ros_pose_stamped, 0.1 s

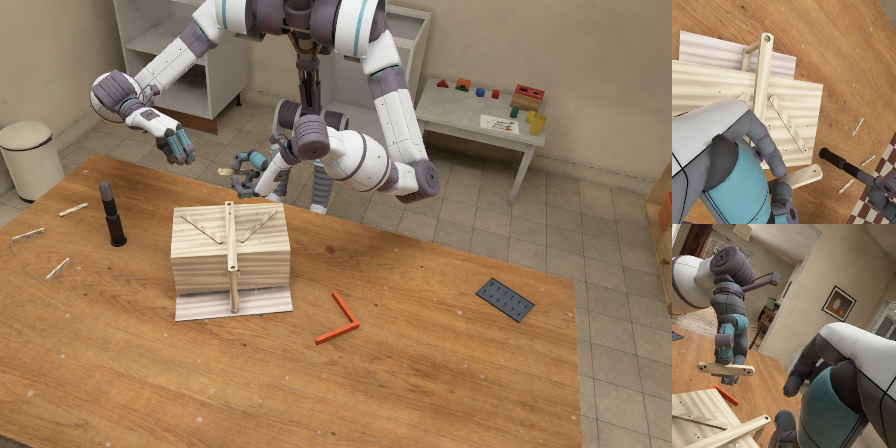R 628 -96 356, 10 49 -87, 39 78 49, 8, tips 24 38 133, 26 78 136, 9 54 92. L 570 7 326, -20 -95 -23, -42 -13 90, 2, tips 24 -42 133, 27 -72 135, 9 -56 78. Base. Camera 1588 532 1150, -74 -17 -65, -29 95 8
right_pose: {position: {x: 0.6278, y: -0.0961, z: 0.3563}, orientation: {x: -0.208, y: -0.943, z: -0.259, w: 0.002}}
right_gripper: {position: 0.0079}
right_thumb: {thumb_x: 0.0239, thumb_y: 0.0379, thumb_z: 0.1334}
right_index: {index_x: 0.0263, index_y: 0.0784, index_z: 0.1357}
right_middle: {middle_x: 0.0088, middle_y: 0.0540, middle_z: 0.0924}
left_pose: {position: {x: 0.5699, y: 0.0075, z: 0.3260}, orientation: {x: 0.748, y: -0.234, z: 0.057, w: 0.618}}
left_gripper: {position: 0.0017}
left_thumb: {thumb_x: 0.0243, thumb_y: -0.0420, thumb_z: 0.1329}
left_index: {index_x: 0.0272, index_y: -0.0719, index_z: 0.1354}
left_middle: {middle_x: 0.0090, middle_y: -0.0562, middle_z: 0.0782}
base: {forward: 0.0000, left: 0.0000, turn_left: 0.000}

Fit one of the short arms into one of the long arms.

right_pose: {position: {x: 0.6278, y: -0.0958, z: 0.3565}, orientation: {x: -0.208, y: -0.943, z: -0.259, w: 0.002}}
right_gripper: {position: 0.0081}
right_thumb: {thumb_x: 0.0241, thumb_y: 0.0382, thumb_z: 0.1334}
right_middle: {middle_x: 0.0089, middle_y: 0.0540, middle_z: 0.0925}
left_pose: {position: {x: 0.5688, y: -0.0006, z: 0.3293}, orientation: {x: 0.742, y: -0.235, z: 0.059, w: 0.626}}
left_gripper: {position: 0.0000}
left_thumb: {thumb_x: 0.0245, thumb_y: -0.0476, thumb_z: 0.1302}
left_index: {index_x: 0.0281, index_y: -0.0659, index_z: 0.1334}
